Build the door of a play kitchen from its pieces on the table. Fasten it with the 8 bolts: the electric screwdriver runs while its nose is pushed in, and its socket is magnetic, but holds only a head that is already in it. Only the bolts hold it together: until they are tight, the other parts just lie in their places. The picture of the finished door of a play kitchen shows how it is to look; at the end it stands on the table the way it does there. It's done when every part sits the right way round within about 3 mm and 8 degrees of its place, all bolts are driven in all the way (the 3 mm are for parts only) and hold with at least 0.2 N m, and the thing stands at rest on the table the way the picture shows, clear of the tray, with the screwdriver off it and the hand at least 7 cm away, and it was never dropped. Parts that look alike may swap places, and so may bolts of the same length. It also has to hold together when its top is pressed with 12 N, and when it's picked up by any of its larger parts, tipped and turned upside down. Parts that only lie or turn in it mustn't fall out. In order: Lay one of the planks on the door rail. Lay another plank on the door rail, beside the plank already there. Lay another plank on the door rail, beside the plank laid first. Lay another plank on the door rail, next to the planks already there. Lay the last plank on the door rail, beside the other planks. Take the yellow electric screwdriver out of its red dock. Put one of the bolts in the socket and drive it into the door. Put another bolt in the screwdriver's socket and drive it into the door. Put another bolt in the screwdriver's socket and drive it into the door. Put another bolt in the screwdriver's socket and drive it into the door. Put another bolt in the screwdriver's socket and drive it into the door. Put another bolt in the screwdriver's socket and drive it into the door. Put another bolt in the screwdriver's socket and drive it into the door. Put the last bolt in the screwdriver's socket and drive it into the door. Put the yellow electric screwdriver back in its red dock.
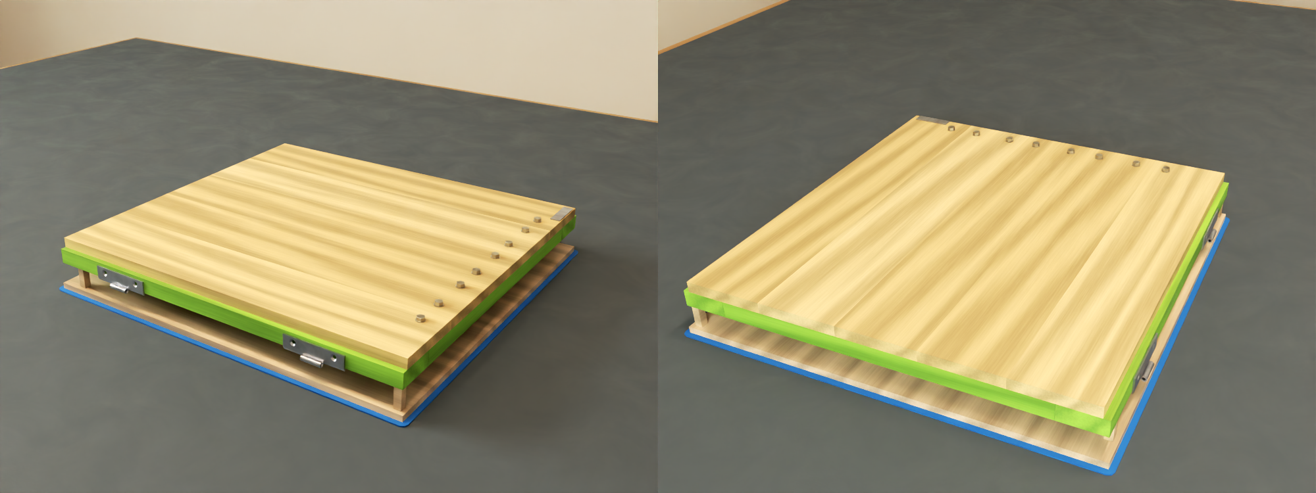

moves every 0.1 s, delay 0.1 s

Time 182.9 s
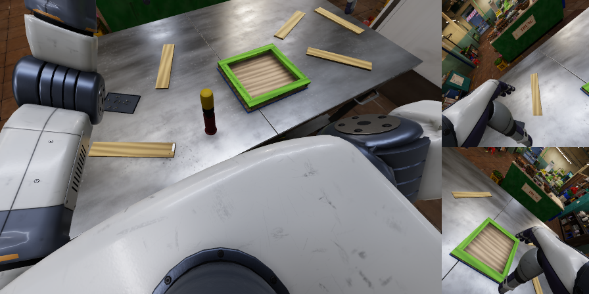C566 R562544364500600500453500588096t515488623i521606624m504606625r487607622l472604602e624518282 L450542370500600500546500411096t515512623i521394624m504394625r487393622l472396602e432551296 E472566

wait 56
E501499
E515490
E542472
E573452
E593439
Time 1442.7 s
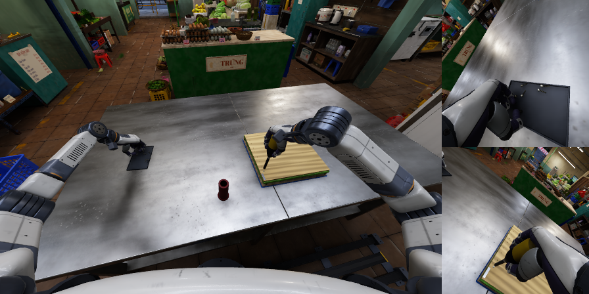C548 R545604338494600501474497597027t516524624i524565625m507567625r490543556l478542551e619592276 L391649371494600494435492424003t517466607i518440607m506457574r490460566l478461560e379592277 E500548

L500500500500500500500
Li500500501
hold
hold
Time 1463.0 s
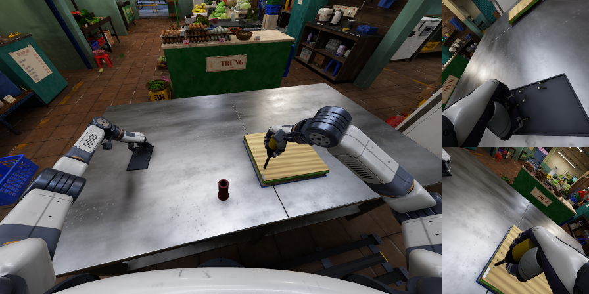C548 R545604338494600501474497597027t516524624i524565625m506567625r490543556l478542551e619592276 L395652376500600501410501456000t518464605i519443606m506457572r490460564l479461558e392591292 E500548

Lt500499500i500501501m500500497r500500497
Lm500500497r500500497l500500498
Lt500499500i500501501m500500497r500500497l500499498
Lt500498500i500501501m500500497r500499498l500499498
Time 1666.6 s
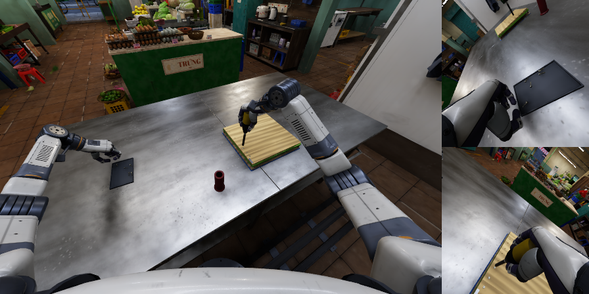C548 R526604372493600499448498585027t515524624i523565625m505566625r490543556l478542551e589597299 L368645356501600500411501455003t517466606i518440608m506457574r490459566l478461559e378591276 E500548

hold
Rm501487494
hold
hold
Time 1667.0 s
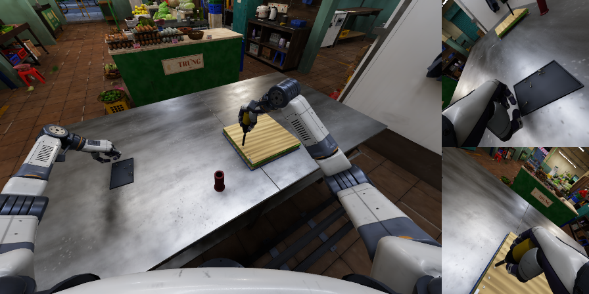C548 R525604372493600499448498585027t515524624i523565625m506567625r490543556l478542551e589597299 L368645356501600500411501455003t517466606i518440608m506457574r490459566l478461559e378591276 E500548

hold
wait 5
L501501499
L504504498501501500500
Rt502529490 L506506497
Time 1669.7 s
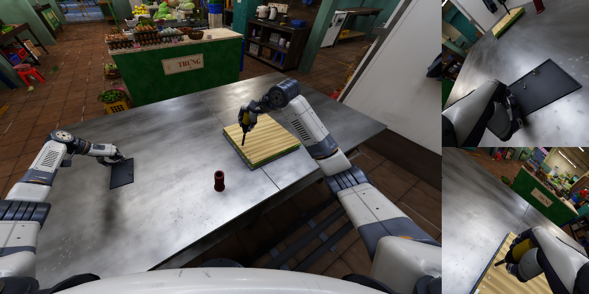C548 R526604372493600499448498585027t515524624i525565625m507567625r490543556l478542551e589597299 L371650354501600501410501457003t517466606i518440608m506457574r490459566l478461559e379594273 E500548

Rt503529490 L500504500
L500504499
L500500500
hold
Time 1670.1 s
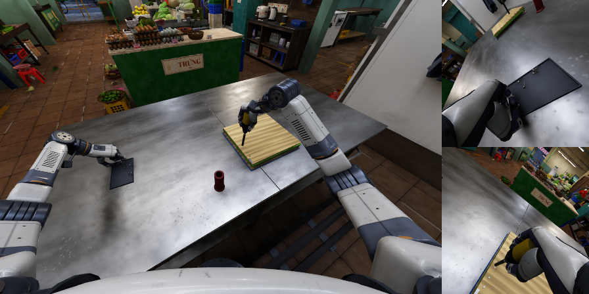C548 R525604372493600499448498585027t515524624i525565625m507567625r490543556l478542551e589597299 L371651354501600501410501457003t517466606i518440608m506457574r490459566l478461559e379595274 E500548

Rt503529490m499486495
hold
Rt504529490
Ri497487496 Lt500500501
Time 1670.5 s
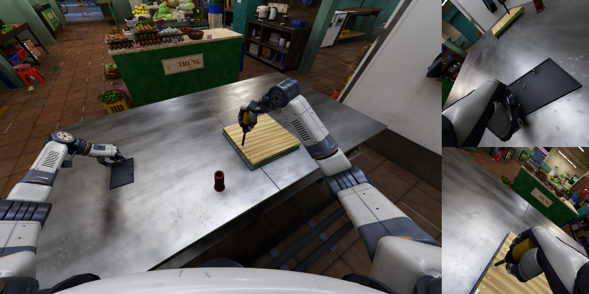C548 R525604372493600499448498585027t516524624i525565625m506567625r490543556l478542551e589597299 L371651354501600501410501457003t517466606i518440608m506457574r490459566l478461559e379594274 E500548

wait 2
Rt502529490
Lt501501501
L500501500
L501502501499500499500
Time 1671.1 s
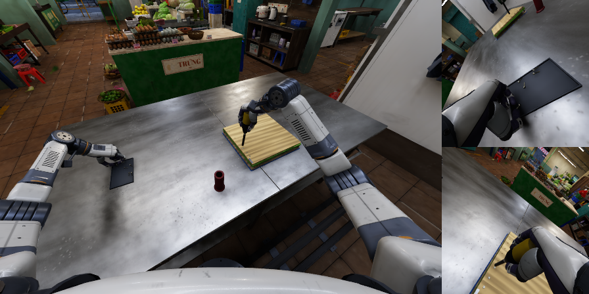C548 R525604372493600499448498585027t516524624i524565625m506566625r490543556l478542551e589597299 L371651354501600501410501457003t517466607i518440608m506457574r490459566l478461559e379594274 E500548

L503503501
L504503501
L504502501t500501500
L504502501
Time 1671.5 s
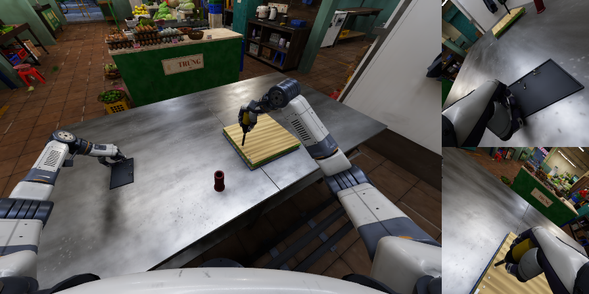C548 R525604372493600499448498585027t516524624i524565625m506566625r490543556l478542551e589597299 L372651355501600500410501457003t518466607i518440608m506457574r490459566l478461559e379595275 E500548

L504501501
Rt501529490 L503501501
L503501501
L503500501
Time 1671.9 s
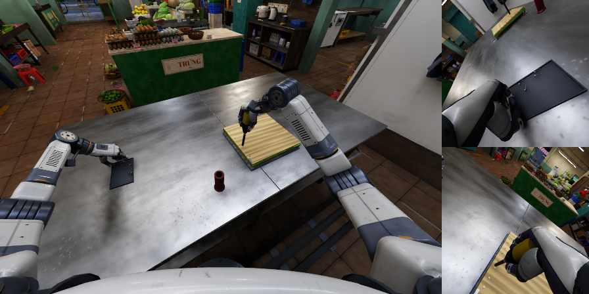C548 R525604372493600499448498585027t516524624i524565625m506566625r490543556l478542551e589597299 L374652355501600500410501457003t518467607i518440608m506457574r490459566l478461559e380595275 E500548

L503501501t499500500i500499500
Lt499499500
L501502500i500501500
L500503500t501496499i501504499m500500498r500500498l501499499
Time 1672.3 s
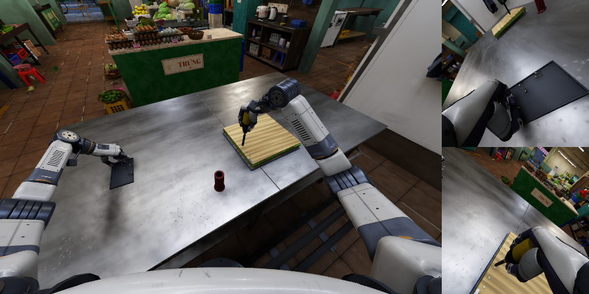C548 R525604372493600499448498585027t516524624i524565625m506566625r490543556l478542551e589597299 L374652356501600500410501457003t517467606i518440608m506457574r490459566l478461559e380595275 E500548

Lt501496498m500500497r500500497l501499497
Lm500500497
Li500502499m500500497r500500497l500500498
Lt500499500m500500497r500500497l500500498
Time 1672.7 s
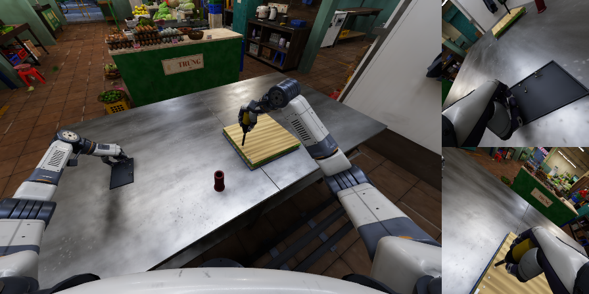C548 R525604372493600499448498585027t516524624i524565625m506566625r490543556l478542551e589597299 L375652356501600500410501457000t518463604i519444606m506457571r490459563l479460557e380595275 E500548

Lt500499500m500500497l500500498
Lt500499500m500500497r500500497l500499498
Li500501501m500500497l500499498
Lt500499500m500500497r500499498l500499498
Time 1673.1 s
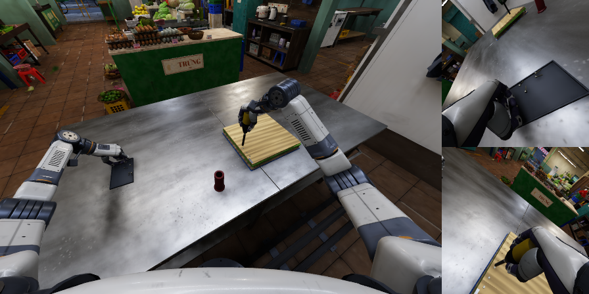C548 R525604372493600499448498585027t516524624i524565625m506566625r490543556l478542551e589597299 L375652356502600500410502457000t518462604i519445605m507457567r490459560l479460554e380595275 E500548

Lt500499500m500499498
Lt500498500i500501500r500499499
Lm500499499r500499499
L499500499
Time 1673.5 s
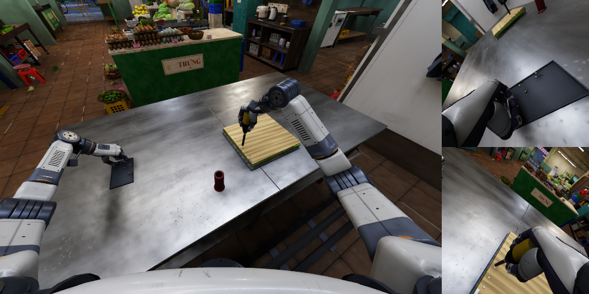C548 R525604372493600499448498585027t516524624i524565625m506566625r490543556l478542551e589597299 L375652356502600500410502457000t518461605i519446606m507456565r490458558l479459552e380595275 E500548

L498499499i500502500
L498497500
L499495500
L500493500t500498500
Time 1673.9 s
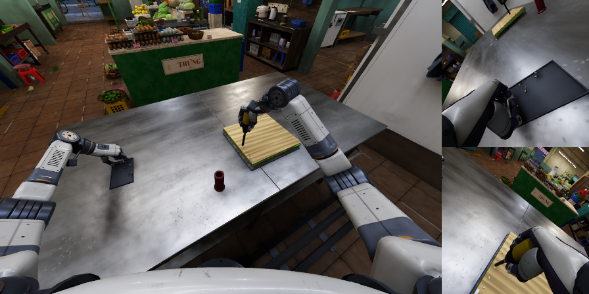C548 R526604372493600499448498585027t516524624i524565625m506566625r490543556l478542551e589597299 L374651356502600500410501457000t518460605i519447606m507455564r490458558l479459552e380595275 E500548

L501492499
L501488499i500502499
L500485499t500498499
L500488500
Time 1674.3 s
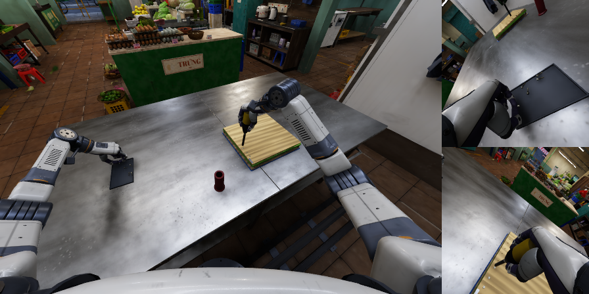C548 R526604372493600499448498585027t516524624i524565625m506566625r490543556l478542551e589597299 L375647356501600500410501457000t518460605i519446607m507455564r490458558l479459552e378594273 E500548

hold
hold
hold
hold
hold
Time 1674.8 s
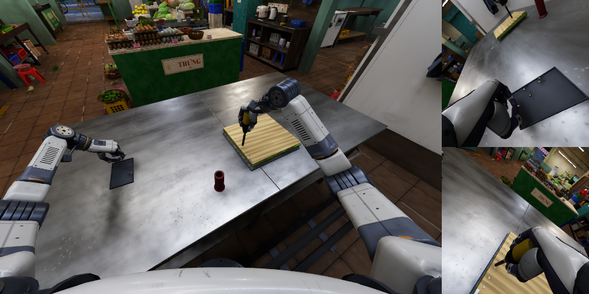C548 R526604372493600499448498585027t516524624i524565625m506566625r490543556l478542551e589597299 L375645356501600500410501457000t518460605i519446607m507455564r490458558l479459552e378594273 E500548

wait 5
Li501503499
hold
hold
Lt500497499
